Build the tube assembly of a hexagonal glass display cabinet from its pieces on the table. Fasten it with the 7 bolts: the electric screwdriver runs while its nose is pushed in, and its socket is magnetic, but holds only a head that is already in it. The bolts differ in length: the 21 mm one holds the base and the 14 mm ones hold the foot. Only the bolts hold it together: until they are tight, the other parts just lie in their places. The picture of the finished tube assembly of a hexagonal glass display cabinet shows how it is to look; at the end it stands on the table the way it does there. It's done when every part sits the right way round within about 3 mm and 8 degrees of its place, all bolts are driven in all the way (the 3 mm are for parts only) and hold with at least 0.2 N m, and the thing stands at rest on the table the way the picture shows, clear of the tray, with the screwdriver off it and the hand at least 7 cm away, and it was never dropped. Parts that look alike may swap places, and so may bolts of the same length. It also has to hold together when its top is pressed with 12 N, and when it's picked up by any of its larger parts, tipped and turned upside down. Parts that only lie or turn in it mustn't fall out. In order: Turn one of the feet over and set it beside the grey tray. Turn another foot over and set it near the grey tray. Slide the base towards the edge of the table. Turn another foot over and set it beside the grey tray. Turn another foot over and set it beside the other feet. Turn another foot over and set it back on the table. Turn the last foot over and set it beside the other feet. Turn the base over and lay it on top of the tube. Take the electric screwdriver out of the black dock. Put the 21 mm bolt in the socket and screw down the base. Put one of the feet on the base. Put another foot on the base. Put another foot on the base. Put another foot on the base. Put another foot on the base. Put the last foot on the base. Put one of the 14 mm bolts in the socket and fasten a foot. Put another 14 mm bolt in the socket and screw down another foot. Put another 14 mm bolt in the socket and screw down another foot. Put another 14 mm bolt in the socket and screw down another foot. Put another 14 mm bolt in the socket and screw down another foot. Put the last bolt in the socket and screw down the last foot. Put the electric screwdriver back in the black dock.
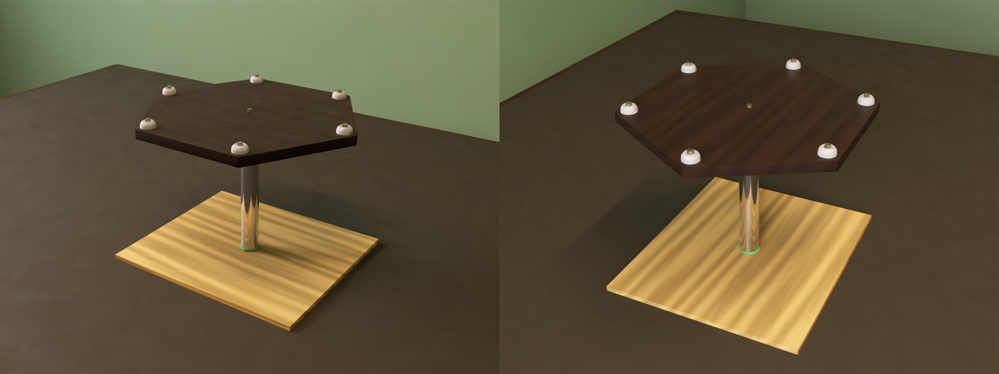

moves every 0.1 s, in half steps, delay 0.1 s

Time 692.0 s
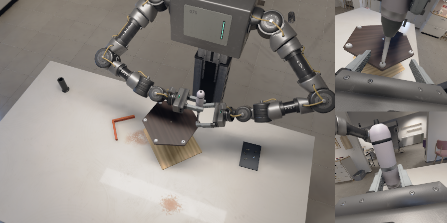C556 R534762434595500468468499405034e420752498 L529791440410538521523500597100e651741424

R500490497
R501486492
R504490492
hold
hold
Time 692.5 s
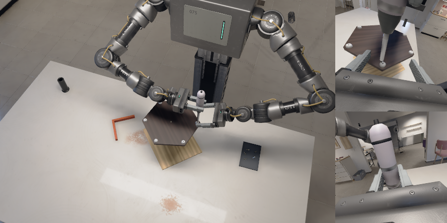C556 R534761433595500468468499405034e420751497 L529791440410538521523500597100e651741424

hold
hold
hold
hold
hold
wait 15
